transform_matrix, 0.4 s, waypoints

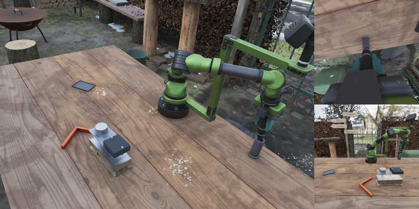R -50 449 186, -24 -1 -97, 0 -100 1, 33. Camera 760 763 756, -53 -63 -56, -79 60 7
matrix: 0.970 -0.003 -0.243 -0.050 -0.005 -1.000 -0.008 0.449 -0.243 0.009 -0.970 0.186; gripper: 0.033

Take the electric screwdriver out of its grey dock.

matrix: 0.949 -0.001 -0.316 -0.037 -0.002 -1.000 -0.004 0.449 -0.316 0.005 -0.949 0.201; gripper: 0.023
